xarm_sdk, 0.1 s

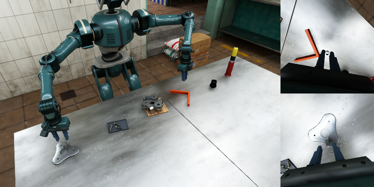R 539 -527 73, 0 0 -100, -38 -93 0, 34. L 458 310 88, 6 3 -100, -34 94 1, 15. Base. Camera 1256 -461 806, -70 37 -62, 49 87 -3
right.set_servo_cartesian([539.0, -527.0, 72.5, -179.9, 0.2, -22.1])
right.set_gripper_position(266)
left.set_servo_cartesian([458.2, 309.9, 88.0, 179.4, 3.8, -159.9])
left.set_gripper_position(120)
base.move(0.0, 0.0, 0.0)

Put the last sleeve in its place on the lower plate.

right.set_servo_cartesian([539.0, -527.0, 72.4, -179.8, 0.2, -22.0])
left.set_servo_cartesian([475.8, 258.8, 93.0, 179.8, 5.3, -159.8])
left.set_gripper_position(0)
base.move(0.1, 0.0, 0.0)
